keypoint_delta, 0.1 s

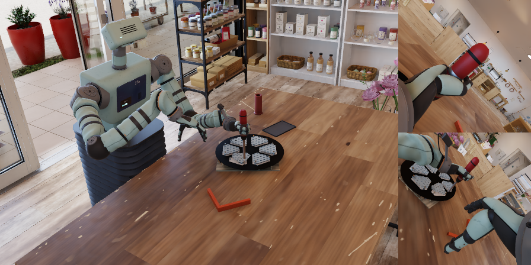R -83 790 1395, 1 100 0, 100 -1 -3, 81, tips 13 -11 103, 18 87 105, 3 89 105. L 119 800 1428, -9 -7 -99, -99 -8 10, 0, tips 29 -53 86, 17 -30 59, 5 -30 57. Base. Camera 1007, -3 48 88, 100 7 0

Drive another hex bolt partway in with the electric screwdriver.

R500500501500500499500500499t500500500i500501499m500500500 L510499500467502509466502503t499498499i501491490m500492492 B500500500
